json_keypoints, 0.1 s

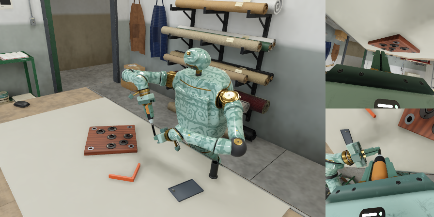R 453 -52 236, 0 41 -91, 0 -91 -41, 31. L 453 14 116, 0 -84 -54, 100 0 0, 3. Base. Camera 1249 939 863, -61 -68 -42, -75 66 4
{"right": {"points": [452.5, -101.3, 344.9, 452.5, -28.5, 246.1, 452.6, -75.0, 225.0]}, "left": {"points": [453.5, 114.7, 180.8, 464.4, 13.6, 116.0, 441.9, 13.6, 116.1]}, "base": [0.0, 0.0, 0.000]}

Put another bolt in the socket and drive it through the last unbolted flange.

{"right": {"points": [452.5, -99.5, 341.4, 452.1, -40.8, 236.2, 452.2, -59.3, 227.9]}, "left": {"points": [453.3, 114.4, 182.0, 463.2, 12.9, 117.8, 443.1, 13.0, 117.8]}}
